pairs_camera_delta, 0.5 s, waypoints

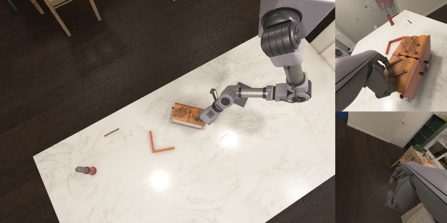R 146 -694 1347, 1 29 96, -98 -16 6, 7, tips 15 30 108, 22 62 110, 5 43 74, -11 40 66, -27 38 59. L 201 35 1300, -3 23 97, 75 -64 18, 0, tips 15 -36 108, 22 -55 109, 5 -45 63, -12 -43 56, -28 -40 51. Base. Camera 1358, 0 -29 -96

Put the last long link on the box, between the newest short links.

R: position x=+0 y=+0 z=+0 grip=+1 thumb thumb_x=+0 thumb_y=+0 thumb_z=+0 index index_x=+0 index_y=-1 index_z=+0 middle middle_x=+0 middle_y=+0 middle_z=+0 ring ring_x=+0 ring_y=+0 ring_z=+0 little little_x=+0 little_y=+0 little_z=+0 | L: position x=+0 y=+0 z=-1 grip=+4 thumb thumb_x=+0 thumb_y=+3 thumb_z=+0 index index_x=+0 index_y=-4 index_z=+1 middle middle_x=+0 middle_y=+0 middle_z=+8 ring ring_x=+0 ring_y=+2 ring_z=+7 little little_x=+1 little_y=+2 little_z=+7 | base forward=+0 left=+0 turn_left=+0.0
